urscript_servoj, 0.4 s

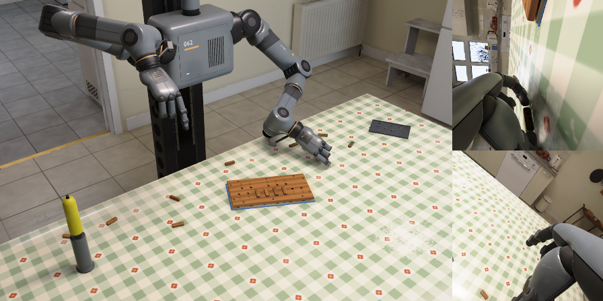R joints 46 122 -31 128 101 -56 37, 503 -360 346, 0 0 -100, 100 0 0, 71, tips 17 -13 122, 29 105 124, 6 44 75, -13 40 67. L joints 25 44 -62 106 -19 -86 47, 551 219 6, 21 68 -70, -98 18 -13, 25, tips 16 -18 108, 26 -74 108, 6 -44 67, -13 -41 59. Torso joints 588. Base. Camera 1477 -869 950, -68 48 -55, 59 81 -2
servoj([0.8045, 2.1244, -0.5459, 2.2279, 1.7679, -0.9795, 0.6457]) # right
rq_move(67) # right
set_thumb([0.017, -0.013, 0.122]) # right
set_index([0.029, 0.105, 0.124]) # right
set_middle([0.006, 0.044, 0.075]) # right
set_ring([-0.013, 0.040, 0.067]) # right
servoj([0.4334, 0.7668, -1.0860, 1.8563, -0.3335, -1.5076, 0.8238]) # left
rq_move(190) # left
set_thumb([0.016, -0.018, 0.108]) # left
set_index([0.026, -0.074, 0.108]) # left
set_middle([0.006, -0.044, 0.067]) # left
set_ring([-0.013, -0.041, 0.059]) # left
set_torso([0.588])
set_base([0.000, 0.000, 0.0000])

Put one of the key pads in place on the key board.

set_index([0.029, 0.105, 0.123]) # right
set_middle([0.006, 0.043, 0.075]) # right
servoj([0.4307, 0.7765, -1.0656, 1.8796, -0.3076, -1.5051, 0.8129]) # left
rq_move(170) # left
set_thumb([0.018, -0.014, 0.108]) # left
set_index([0.028, -0.082, 0.109]) # left
set_middle([0.006, -0.044, 0.074]) # left
set_ring([-0.013, -0.040, 0.066]) # left
set_base([0.000, 0.000, 0.0003])
